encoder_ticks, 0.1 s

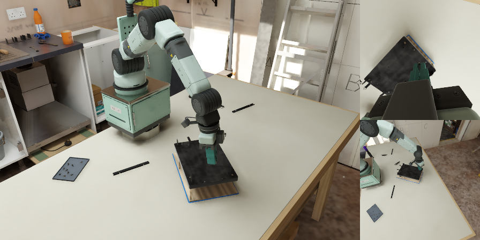R joints 18 49 6 87 0 41 -36, 555 -152 169, 8 5 -100, 38 -93 -2, 6. Camera 1074 -874 838, -59 64 -50, 75 66 -3
2250,2601,2112,3035,2051,2515,1637,6

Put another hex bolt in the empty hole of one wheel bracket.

2229,2654,2127,2972,2027,2518,1600,0
